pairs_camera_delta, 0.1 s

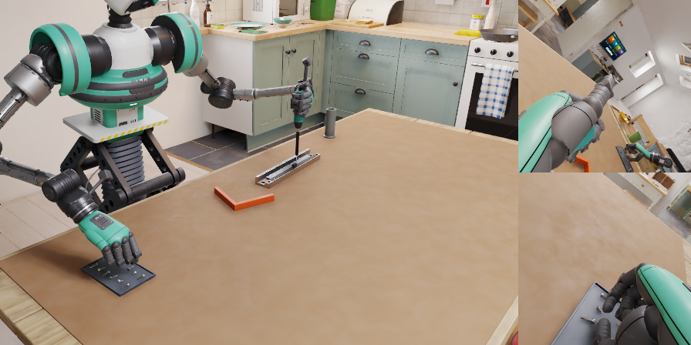R -298 205 1091, 15 89 43, 86 10 -51, 1, tips 17 35 106, 18 59 108, 7 43 74, -10 40 66, -21 39 59. L 83 -234 1538, -78 23 -59, -63 -33 70, 0, tips 65 -96 79, 22 -49 84, 5 -47 84, -11 -43 82, -30 -56 81. Base. Camera 658, 1 -91 -41

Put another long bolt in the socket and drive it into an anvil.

R: position x=+0 y=+0 z=+0 grip=+1 thumb thumb_x=+0 thumb_y=+0 thumb_z=+0 index index_x=+0 index_y=+0 index_z=-1 middle middle_x=+0 middle_y=+0 middle_z=+0 ring ring_x=+0 ring_y=+0 ring_z=+0 little little_x=+0 little_y=+0 little_z=+0 | L: position x=-1 y=+3 z=+1 rotation rx=+0.2 ry=+0.1 rz=-0.3 thumb thumb_x=+0 thumb_y=+0 thumb_z=+0 index index_x=+0 index_y=+0 index_z=-3 middle middle_x=+0 middle_y=-1 middle_z=-3 ring ring_x=+0 ring_y=+0 ring_z=-2 little little_x=+0 little_y=+0 little_z=+0
